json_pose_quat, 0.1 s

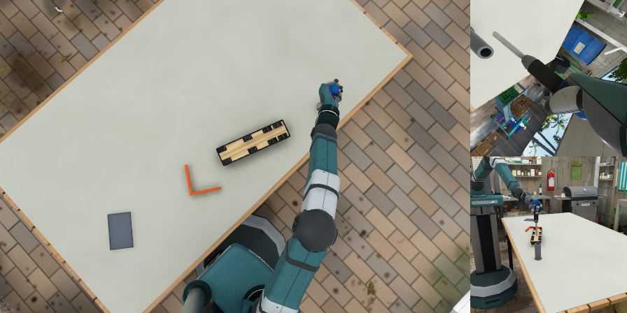R 774 320 303, 95 -20 -24, 14 96 -22, 0, tips 36 63 102, 20 35 71, 5 37 68. Base. Camera 242 323 1386, 8 8 -99, 72 -70 1
{"arm": {"position": [0.774, 0.320, 0.303], "rotation": [0.601, -0.011, 0.788, -0.133], "gripper": 0.000, "thumb": [0.036, 0.063, 0.102], "index": [0.020, 0.035, 0.071], "middle": [0.005, 0.037, 0.068]}, "base": [0.000, 0.000, 0.000]}

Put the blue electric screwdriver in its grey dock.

{"arm": {"position": [0.787, 0.317, 0.301], "rotation": [0.598, -0.004, 0.790, -0.134], "thumb": [0.034, 0.065, 0.101], "index": [0.021, 0.045, 0.058], "middle": [0.006, 0.046, 0.054]}}
